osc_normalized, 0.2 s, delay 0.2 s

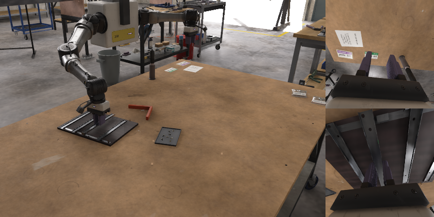R 556 -613 43, 0 0 -100, -98 -20 0, 17. L 431 290 250, 1 0 -100, 0 -100 0, 40. Base. Camera 1571 -1389 705, -57 70 -43, 77 64 2

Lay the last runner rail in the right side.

[-0.002, -0.002, -0.004, 0.000, 0.000, 0.000, 0.80, 0.000, 0.000, 0.000, 0.000, 0.000, 0.000, 0.15, 0.000, 0.000, 0.000]
